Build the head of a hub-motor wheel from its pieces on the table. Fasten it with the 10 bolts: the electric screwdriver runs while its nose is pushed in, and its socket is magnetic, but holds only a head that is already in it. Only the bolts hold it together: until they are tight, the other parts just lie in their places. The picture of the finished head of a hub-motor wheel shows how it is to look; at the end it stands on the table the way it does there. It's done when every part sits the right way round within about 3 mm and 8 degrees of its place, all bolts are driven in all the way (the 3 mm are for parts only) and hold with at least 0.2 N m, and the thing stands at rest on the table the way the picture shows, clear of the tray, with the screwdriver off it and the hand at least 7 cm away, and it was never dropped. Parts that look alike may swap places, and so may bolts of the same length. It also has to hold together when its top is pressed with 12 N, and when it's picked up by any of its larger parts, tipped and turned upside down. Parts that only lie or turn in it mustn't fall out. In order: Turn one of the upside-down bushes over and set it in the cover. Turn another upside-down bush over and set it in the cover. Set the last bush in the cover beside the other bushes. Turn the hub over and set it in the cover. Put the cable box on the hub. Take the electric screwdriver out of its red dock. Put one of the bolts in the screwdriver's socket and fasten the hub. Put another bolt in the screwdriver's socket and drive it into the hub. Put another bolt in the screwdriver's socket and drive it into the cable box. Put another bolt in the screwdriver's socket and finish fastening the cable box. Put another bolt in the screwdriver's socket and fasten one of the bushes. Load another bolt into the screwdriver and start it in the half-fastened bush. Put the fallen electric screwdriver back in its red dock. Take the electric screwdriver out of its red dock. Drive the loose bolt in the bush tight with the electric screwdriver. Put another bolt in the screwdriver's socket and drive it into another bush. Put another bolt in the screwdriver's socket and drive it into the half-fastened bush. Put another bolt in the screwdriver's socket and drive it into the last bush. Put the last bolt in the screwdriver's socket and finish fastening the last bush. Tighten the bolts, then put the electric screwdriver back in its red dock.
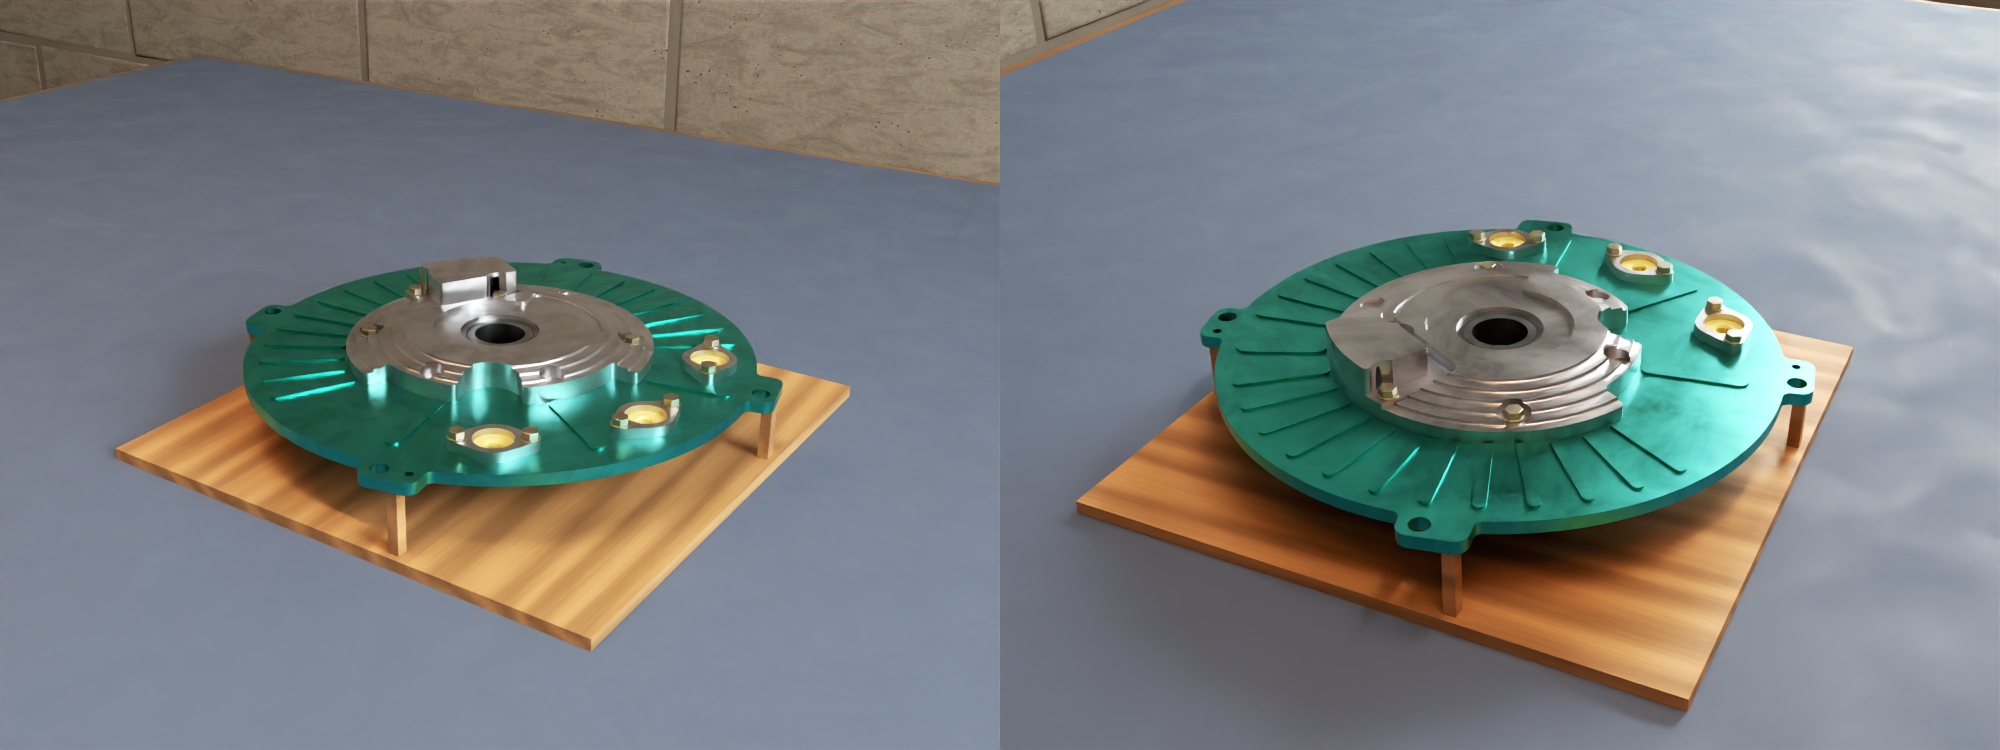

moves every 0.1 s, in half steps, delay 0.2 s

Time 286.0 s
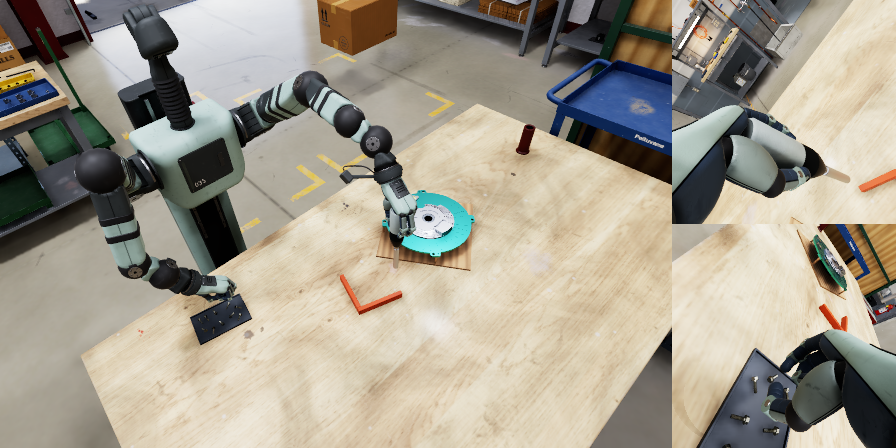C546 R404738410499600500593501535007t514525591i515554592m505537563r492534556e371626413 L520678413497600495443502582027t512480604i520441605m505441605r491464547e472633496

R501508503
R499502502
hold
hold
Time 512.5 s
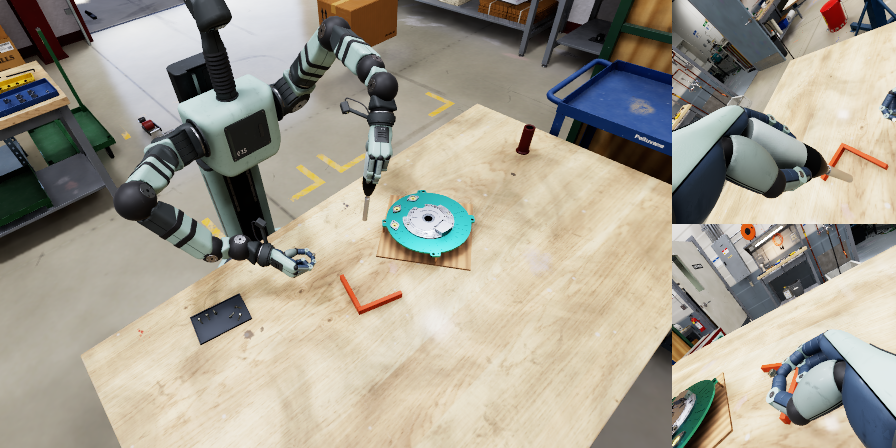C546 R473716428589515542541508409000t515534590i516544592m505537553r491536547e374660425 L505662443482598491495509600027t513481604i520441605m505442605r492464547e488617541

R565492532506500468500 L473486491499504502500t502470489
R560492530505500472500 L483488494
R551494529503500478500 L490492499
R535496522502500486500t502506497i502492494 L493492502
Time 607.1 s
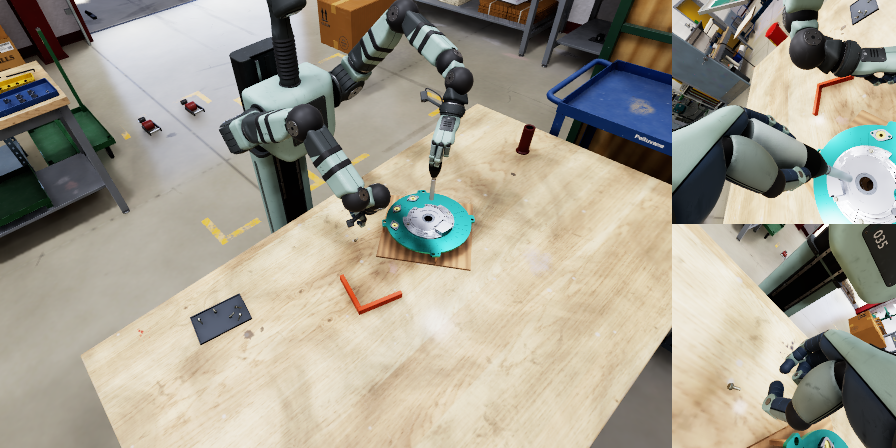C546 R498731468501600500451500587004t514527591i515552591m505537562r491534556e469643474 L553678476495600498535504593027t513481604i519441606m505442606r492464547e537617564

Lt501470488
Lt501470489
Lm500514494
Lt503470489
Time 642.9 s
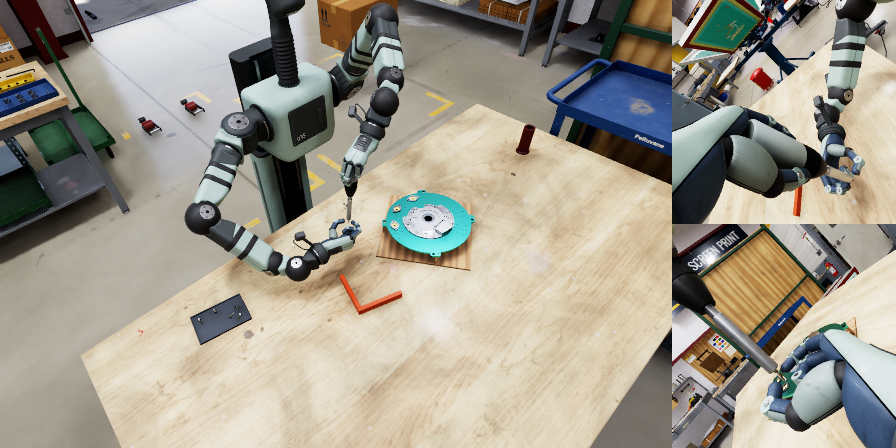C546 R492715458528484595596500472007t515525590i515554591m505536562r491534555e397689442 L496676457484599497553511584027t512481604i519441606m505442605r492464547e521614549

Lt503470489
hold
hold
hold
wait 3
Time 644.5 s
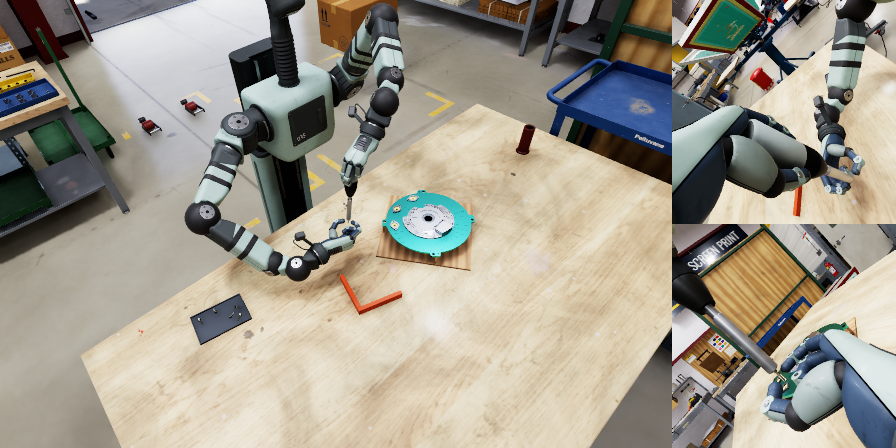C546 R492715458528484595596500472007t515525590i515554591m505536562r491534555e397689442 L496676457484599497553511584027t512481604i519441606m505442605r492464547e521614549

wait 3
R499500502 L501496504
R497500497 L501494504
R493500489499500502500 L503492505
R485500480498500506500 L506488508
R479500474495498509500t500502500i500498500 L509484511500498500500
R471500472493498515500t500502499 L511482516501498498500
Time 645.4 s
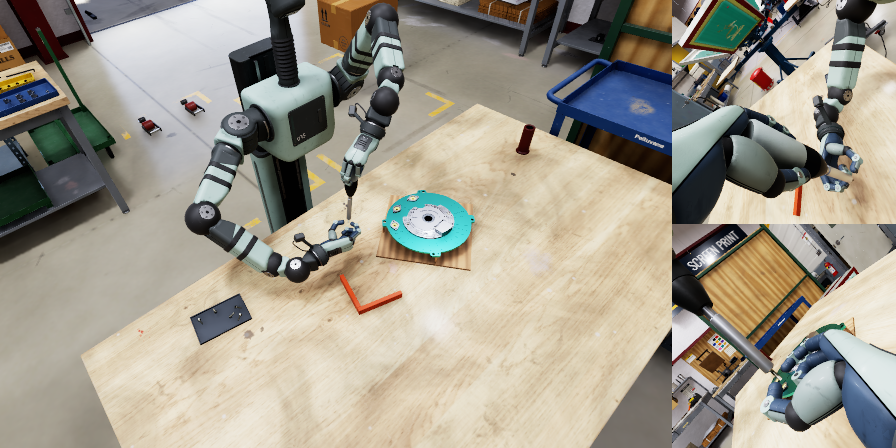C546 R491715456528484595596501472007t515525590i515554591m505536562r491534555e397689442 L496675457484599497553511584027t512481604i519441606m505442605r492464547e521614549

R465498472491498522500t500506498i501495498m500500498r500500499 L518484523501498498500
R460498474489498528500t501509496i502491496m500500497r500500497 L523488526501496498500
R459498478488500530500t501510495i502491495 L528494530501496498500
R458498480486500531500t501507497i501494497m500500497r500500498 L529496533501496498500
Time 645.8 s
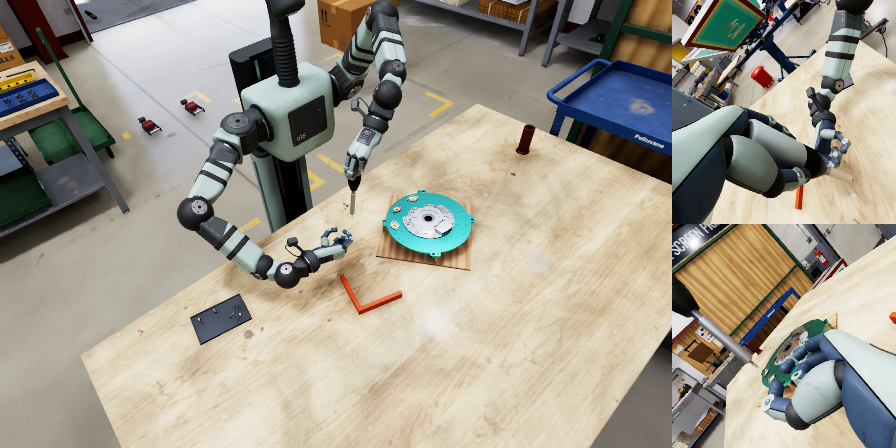C546 R485716450528492596596511473004t515527590i515552591m505536562r491534555e392683442 L499672460485599497552510585027t512481604i519441606m505442605r492464547e522612552

R458496480486500531500t499494503i498506504m500500502r500500503 L527496532501498498500
R458494480485502533500m500500502 L529498533501496496500i498517494
R458494480485504533500t499494503 L529500533
R459494483488504532500i500502501m500500502 L531500533501496498500
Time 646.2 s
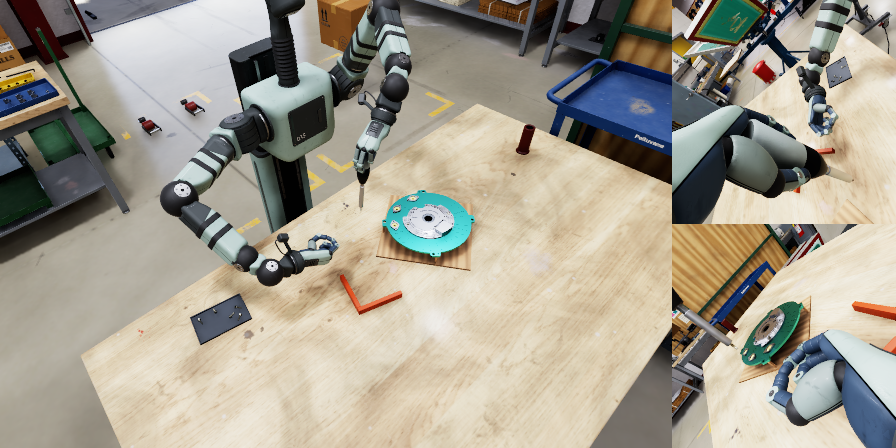C546 R476716444528508596591530471000t515534587i516546588m505536559r492534553e386671444 L505672466486599497550509586027t512481604i519441606m505442605r492464547e524610558

R461494483488504532500 L531502533501496498500t503470489
R459494483485506533500 L530504531501496498500
R457494484485508533500 L529506528501496496500
R458494482486508531500 L529504533
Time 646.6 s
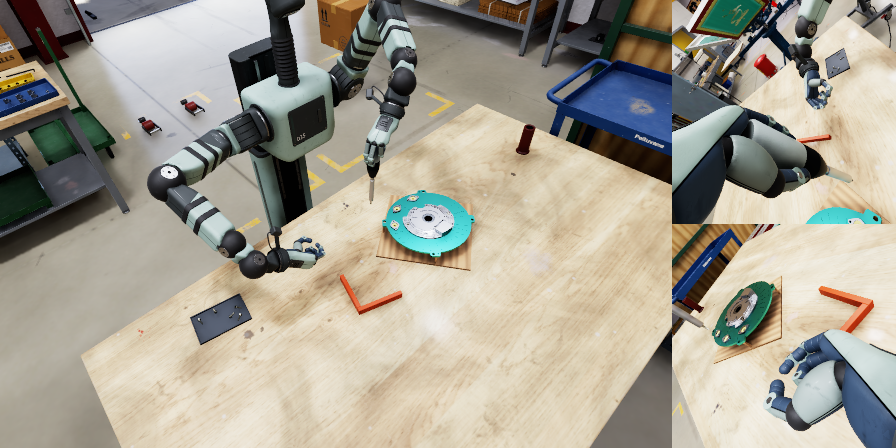C546 R467716440528524593580548464003t514528590i515551592m505536562r491534556e381661447 L512673473488599498547508588027t512481604i519442605m505442605r492464547e525609564

R459496483486508529500 L529504535501496498500e513502525
R461498483486510531500 L529506533501496498500
R463498484486512531500 L529510533501496496500
R461496483484512529500e501474511 L528510530
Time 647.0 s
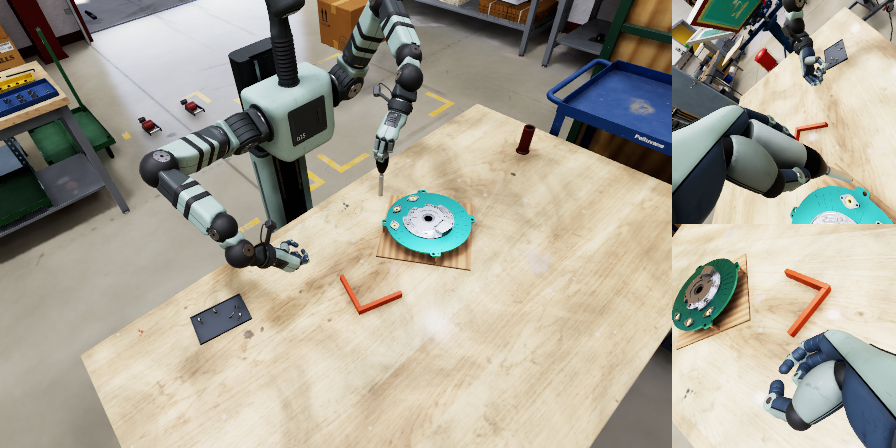C546 R456716434526542587562562451003t514528590i515551592m505536562r491534556e379651451 L519675480490599498544506589027t512481604i519442605m505442605r492464547e527608571

R456496486484512529500 L526512530501496498500
R456496488486514529500 L527512528501496498500
R458498486484516529500 L525516527501496498500
R458500486485516527500 L524522525501496498500
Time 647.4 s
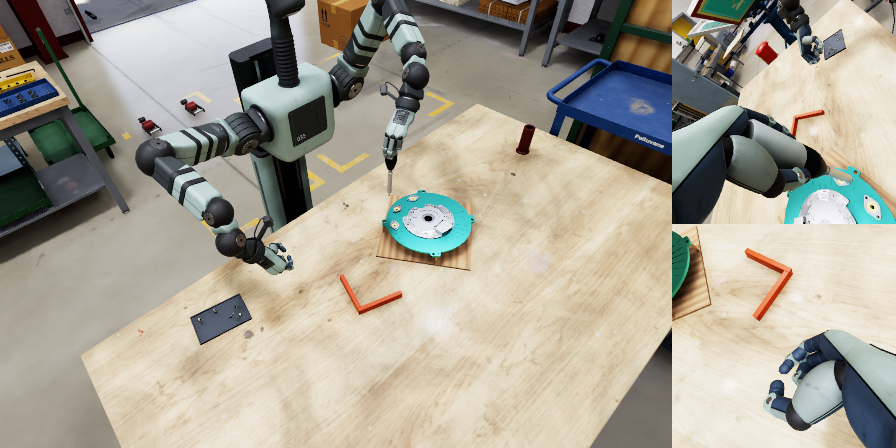C546 R448717430524555580544567440003t514528590i515551592m505536562r491534556e378647453 L525678485492600499542505590027t512481604i519442605m505442605r492464547e528608575

R460502487485518527500 L522526524501498498500
R461502485485518527500 L518528521501498498500
R461500485484518524500 L513528517
R459500489484520524500 L509524511
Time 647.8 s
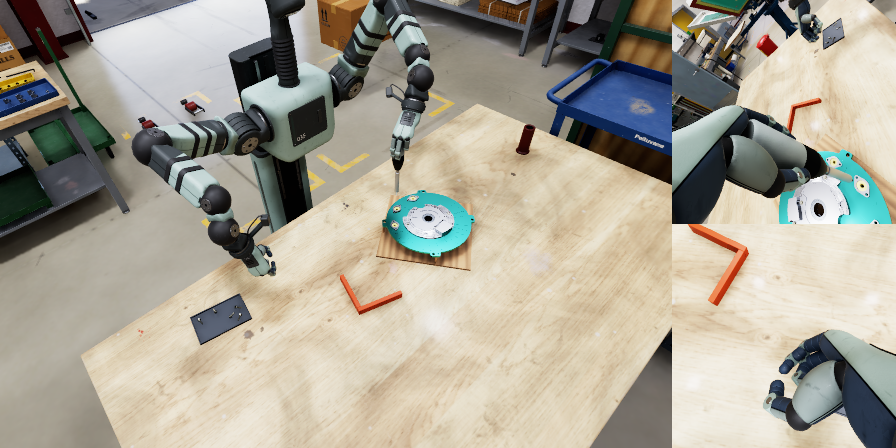C546 R438717426521570568519566427003t514528590i515551592m505536562r491534556e378641457 L531684491493600499540504592027t512481604i519442605m505442605r492464547e530609578

R459500491484522522500 L504518508
R462502488482522522500e499492504 L502510507
R463504486482522522500 L501504504
R460502487483522520500
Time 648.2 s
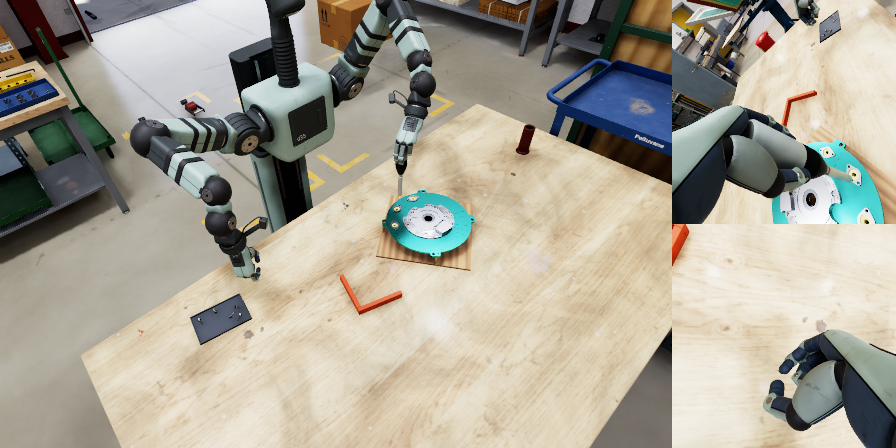C546 R430718422518580558498559419003t514528590i515551592m505536562r491534556e377638459 L532689493494600499540503592027t512481604i519442605m505442605r492464547e531610577

R459500489483524520500
R459500489483524520500 L499498504
R459502489482524517500
R458504488482524517500
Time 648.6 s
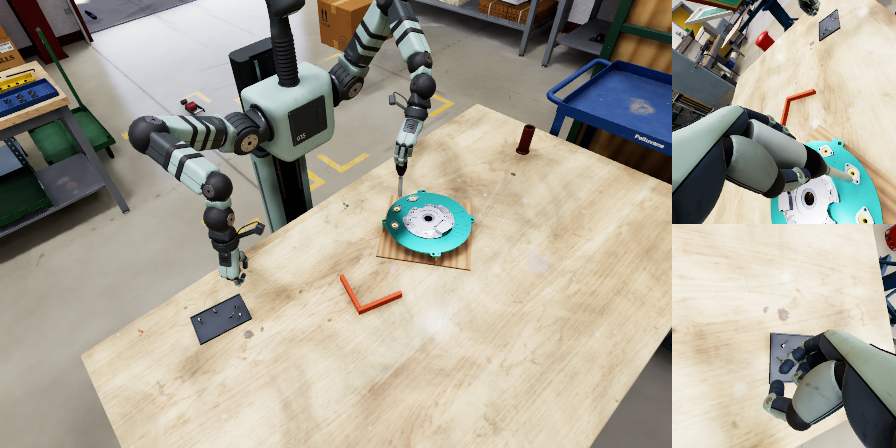C546 R421719418514589544475546415003t514528590i515551592m505536562r491534556e377636460 L533690493494600499540503592027t512481604i519442605m505442605r492464547e531610577

R458506488482526515500e516484503
R460508487481526513500
R464508488481526513500e518488495
R462510488481526513500
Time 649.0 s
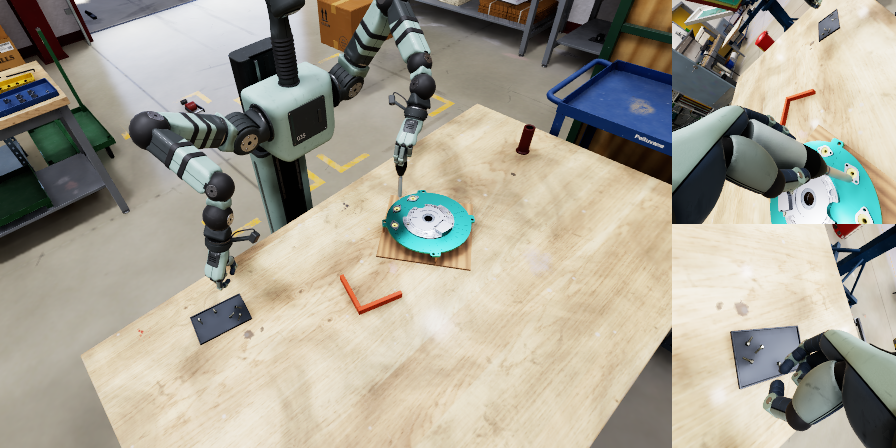C546 R411721414509595529454530417003t514528590i515551592m505536562r491534556e378633461 L532690493494600499540503592027t512481604i519442605m505442605r492464547e531610577

R460514487479526512500
R459520489480524510500
R461522489483522507500e521502486
R468524489485520506500
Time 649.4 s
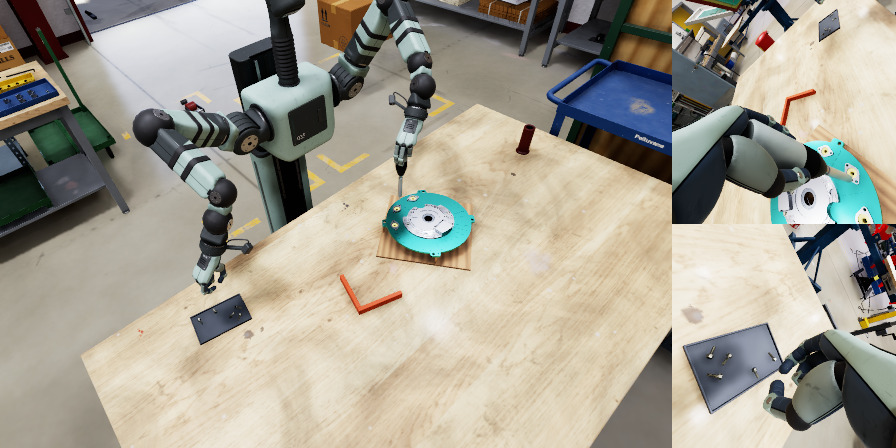C546 R403724410504599514436513424003t514528590i515551592m505536562r491534556e381632460 L533690493494600499540503592027t512481604i519442605m505442605r492464547e531610577

R477522493488514505500e524506485
R486518498492510504500 Lt504470489
R493510502
R497504503498502499500
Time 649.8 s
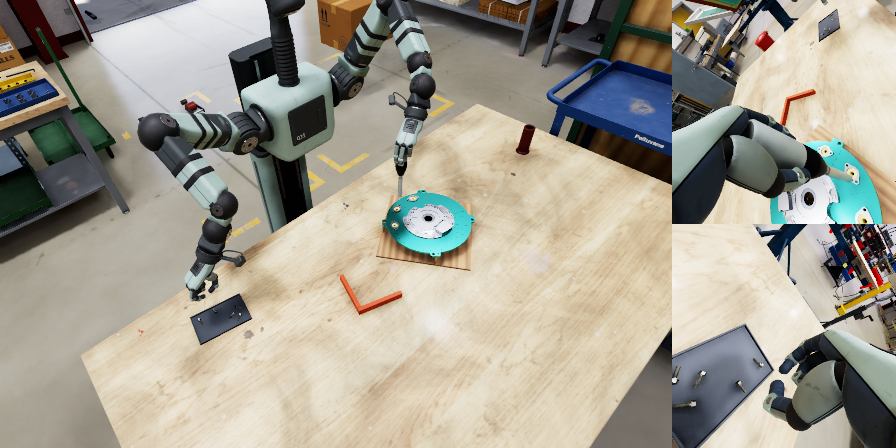C546 R396729407501600502425502434003t514528590i515551592m505536562r491534556e385633457 L532690493494600499540503592027t512481604i519442605m505442605r492464547e531610577

Lt503470489
R499498502
hold
hold
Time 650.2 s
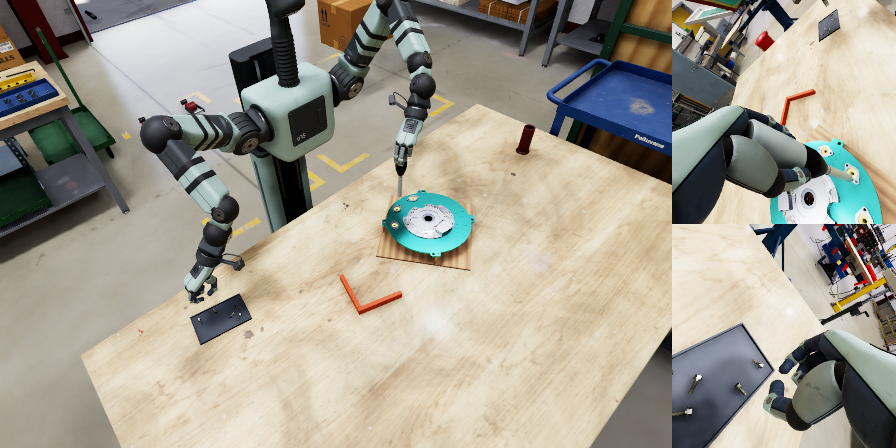C546 R395731407500600501424501436003t514528590i515551592m505536562r491534556e386634456 L532690493494600499540503592027t512481604i519442605m505442605r492464547e531610577

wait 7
Lt502470489
hold
hold
hold
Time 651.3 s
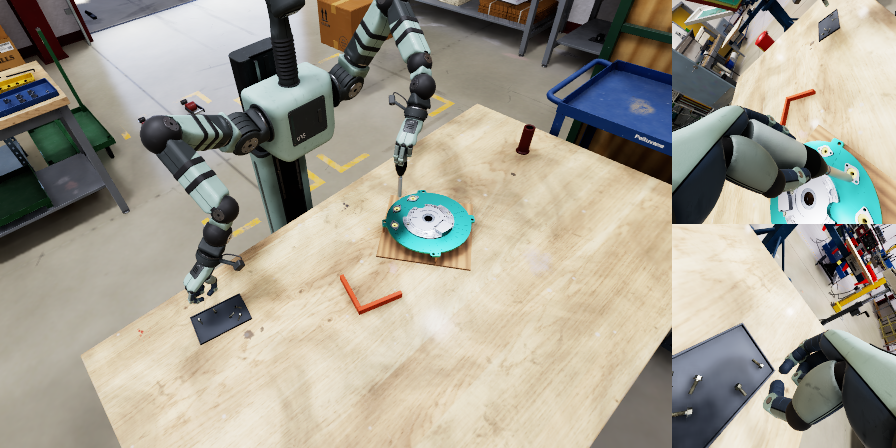C546 R395731407500600501424501436003t514528590i515551592m505536562r491534556e386634456 L533690493494600499540503592027t512481604i519442605m505442605r492464547e531610577

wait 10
Lt503470489
hold
hold
hold
hold
hold
hold
Lm501514494
hold
L499502502
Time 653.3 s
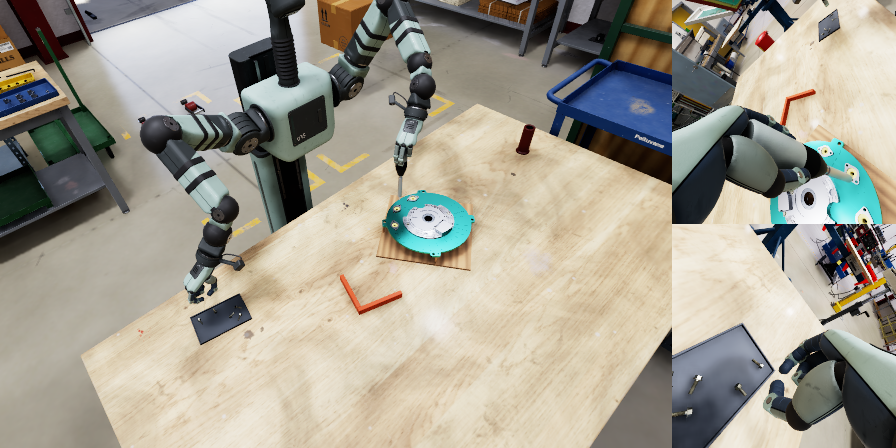C546 R395731407500600501424501436003t514528590i515551592m505536562r491534556e386634456 L532690493494600499540503592027t512481604i519442605m505442605r492464547e531610577

L501508503m499513495
L501512503
L503514503
L503514503
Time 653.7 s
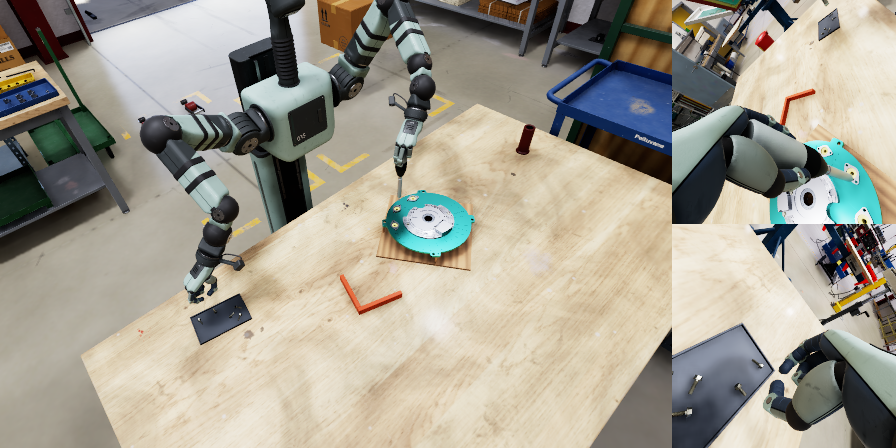C546 R395731407501600501424501436003t514528590i515551592m505536562r491534556e386634456 L533691493494600499540503592027t512481604i519442605m506442605r492464547e532610576

L501512504
L499508504
Lt504470489m499514494
L499498502
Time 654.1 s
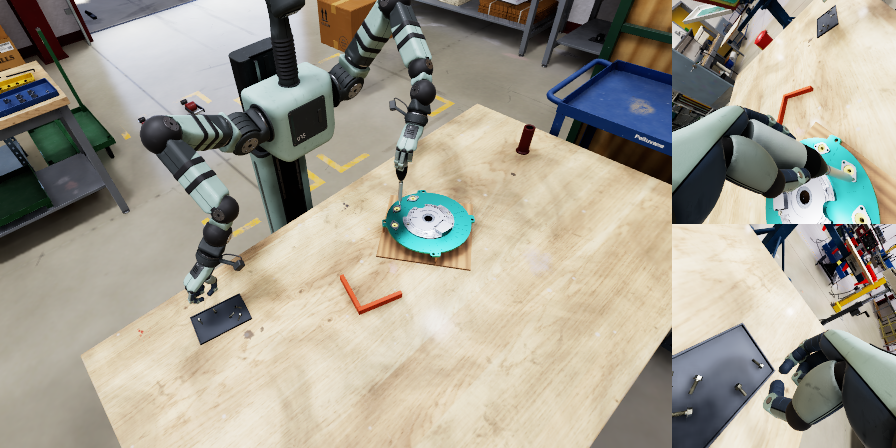C546 R395731407500600501424501436003t514528590i515551592m505536562r491534556e386634456 L533695493494600499540503592027t512481604i519442605m506442605r492464547e533611575

hold
hold
hold
hold
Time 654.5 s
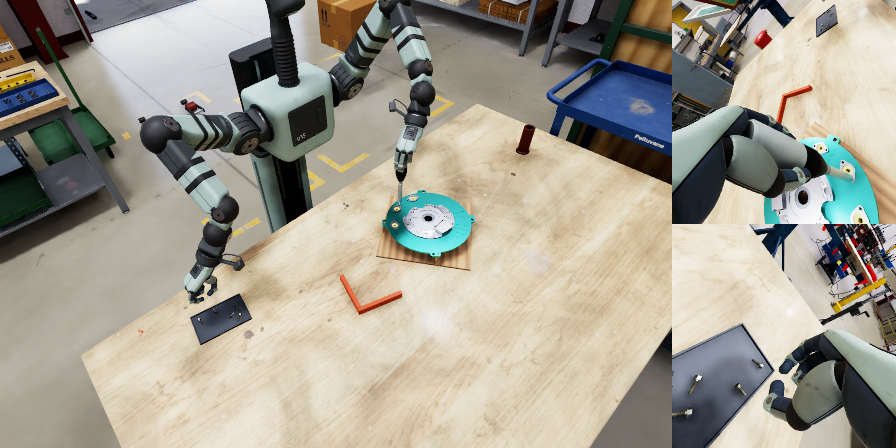C546 R395731407500600501424501436003t514528590i515551592m505536562r491534556e386634456 L533695493494600499540503592027t512481604i519442605m505442605r492464547e533611574

hold
Lt503470489
hold
hold
hold
Li498517495
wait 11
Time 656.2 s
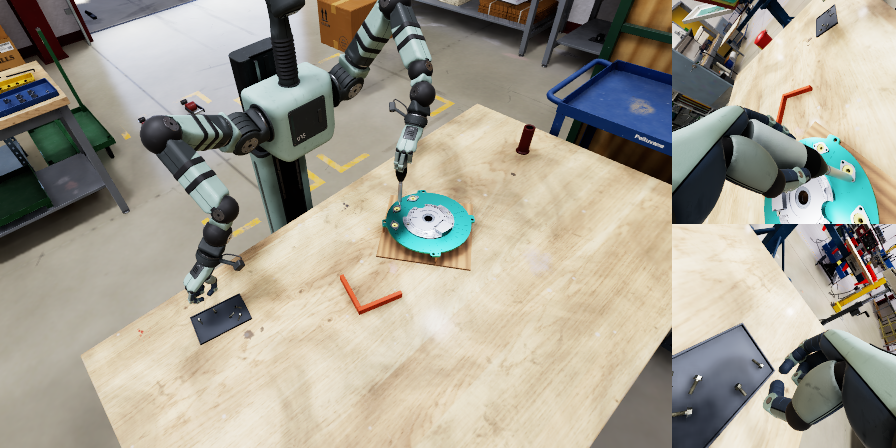C546 R395731407500600501424501436003t514528590i515551592m505536562r491534556e386634456 L533695493494600499540503592027t512481604i519441605m505442605r492464547e533611574

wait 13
L499498502t502470489
hold
L498498499
Lt503470489
L499500502
L501502504
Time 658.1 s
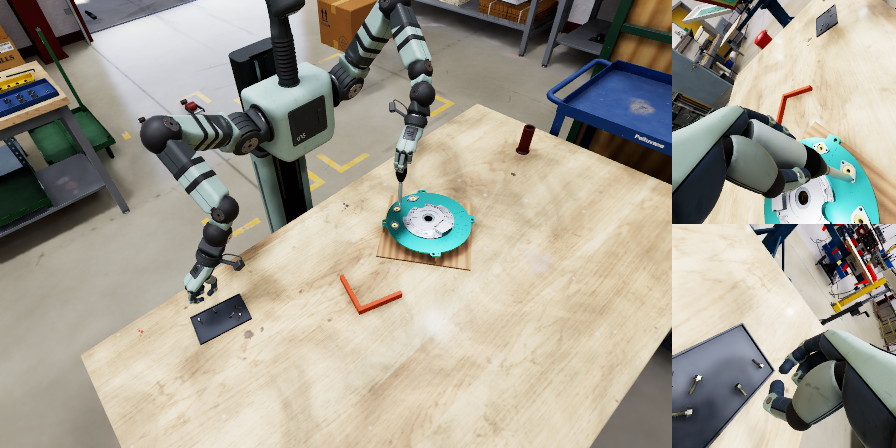C546 R395731407500600501424501436003t514528590i515551592m505536562r491534556e386634456 L533695492494600499540503592027t512481604i519442605m505442605r492464547e533611574

hold
hold
hold
hold
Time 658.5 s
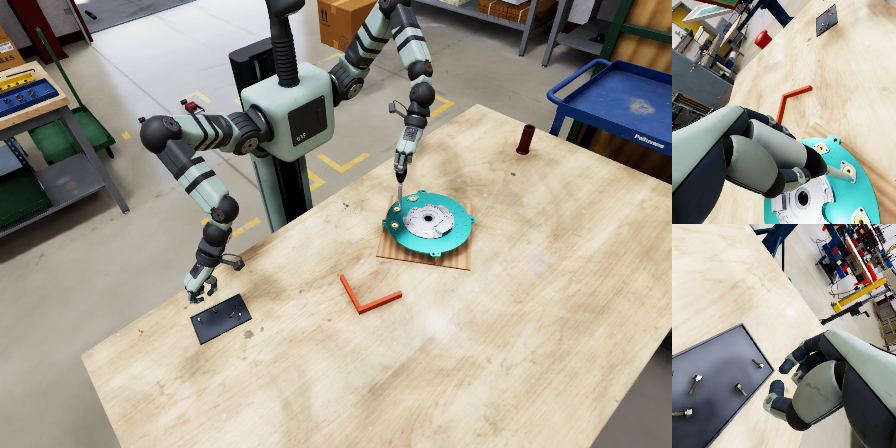C546 R395731407501600501424501436003t514528590i515551592m505536562r491534556e386634456 L533696492494600499540503592027t512481604i519441605m505442605r492464547e533611574

hold
hold
hold
L499496502
L499494504
